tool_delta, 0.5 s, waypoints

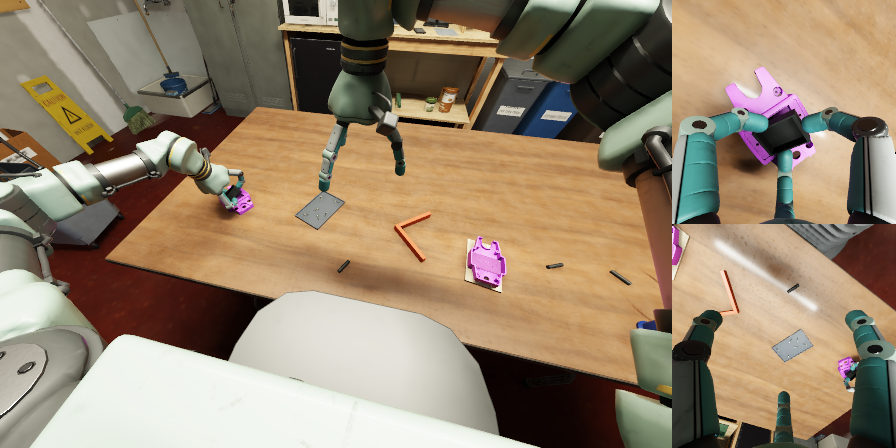R 36 251 349, 0 100 -1, -98 0 22, 142, tips 0 -82 147, 71 41 147, -71 41 147. L -338 514 544, 13 91 39, 63 -38 67, 41, tips 0 29 133, 25 -13 133, -25 -13 133. Base. Camera 549, 0 78 63, 100 0 0

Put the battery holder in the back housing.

R500500500 L498499501502489498484t500498499i494502498m507501497 B500500500
